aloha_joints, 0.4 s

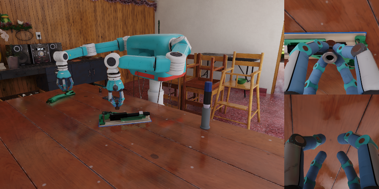R joints 78 37 -68 55 -95 87 58, 603 -235 869, -1 2 -100, -91 42 2, 30, tips 0 -21 123, 21 0 123, 0 22 123, -21 0 123. L joints 65 51 -53 83 -101 97 57, 529 287 883, -2 0 -100, 96 27 -2, 12, tips 0 12 122, 15 0 123, 0 -13 122, -10 0 123. Torso joints 405. Base. Camera 998 1078 1216, -60 -75 -30, -78 63 -2
[1.139, 0.893, -0.929, 1.456, -1.771, 1.685, 0.999, 0.09, 0.000, 0.012, 0.122, 0.015, 0.000, 0.123, 0.000, -0.013, 0.122, -0.010, 0.000, 0.123, 1.369, 0.644, -1.190, 0.955, -1.659, 1.517, 1.006, 0.24, 0.000, -0.021, 0.123, 0.021, 0.000, 0.123, 0.000, 0.022, 0.123, -0.021, 0.000, 0.123, 0.405, 0.000, 0.000, 0.000]

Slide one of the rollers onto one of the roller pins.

[1.264, 0.668, -0.981, 1.169, -1.813, 1.672, 0.978, 0.00, 0.001, 0.006, 0.119, 0.004, 0.000, 0.117, 0.004, -0.005, 0.118, -0.002, 0.000, 0.119, 1.369, 0.644, -1.190, 0.955, -1.658, 1.517, 1.006, 0.24, 0.000, -0.021, 0.123, 0.021, 0.000, 0.123, 0.000, 0.022, 0.123, -0.022, 0.000, 0.123, 0.406, 0.000, 0.000, 0.000]
